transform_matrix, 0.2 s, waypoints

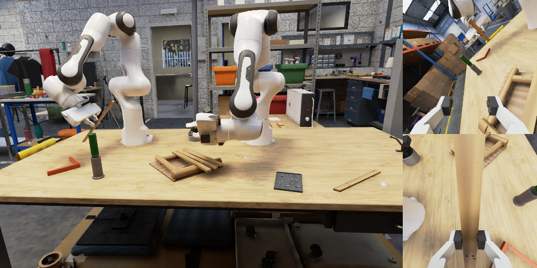R 342 -439 185, 0 71 -70, 99 -9 -9, 20. L 465 39 179, 0 -100 0, -71 0 -71, 50. Camera 1460 198 436, -96 -11 -26, -10 99 -4
right matrix: 0.131 0.991 0.001 0.342 0.696 -0.092 0.712 -0.439 0.706 -0.093 -0.702 0.185; gripper: 0.020
left matrix: -0.708 -0.707 -0.001 0.465 0.003 -0.002 -1.000 0.039 0.707 -0.708 0.003 0.179; gripper: 0.050

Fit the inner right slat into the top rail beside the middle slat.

right matrix: 0.012 1.000 0.008 0.362 0.621 -0.013 0.784 -0.390 0.784 -0.004 -0.621 0.193; gripper: 0.000
left matrix: -0.707 -0.707 -0.001 0.466 0.003 -0.002 -1.000 0.040 0.707 -0.707 0.003 0.179
